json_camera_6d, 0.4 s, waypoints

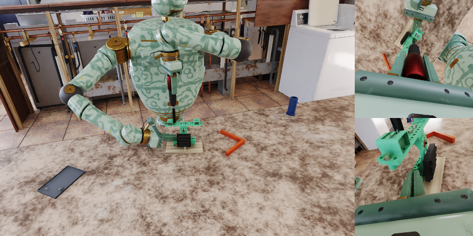R -18 87 1033, 89 8 45, 38 44 -81, 3. L -20 -115 924, 5 88 48, -38 -43 82, 36. Base. Camera 1392, -5 -87 -49
{"right": {"position": [-0.018, 0.087, 1.033], "rotation": [0.264, -0.894, -0.363, 0.378, 0.442, -0.814], "gripper": 0.003}, "left": {"position": [-0.020, -0.115, 0.924], "rotation": [-0.925, 0.223, -0.306, -0.375, -0.429, 0.821], "gripper": 0.036}, "base": [0.000, 0.000, 0.000]}

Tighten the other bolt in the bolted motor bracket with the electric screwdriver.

{"right": {"position": [-0.018, 0.089, 1.035], "rotation": [0.271, -0.893, -0.361, 0.377, 0.443, -0.813], "gripper": 0.007}, "left": {"position": [-0.019, -0.110, 0.926], "rotation": [-0.925, 0.225, -0.306, -0.376, -0.431, 0.821], "gripper": 0.000}, "base": [0.000, 0.000, 0.000]}
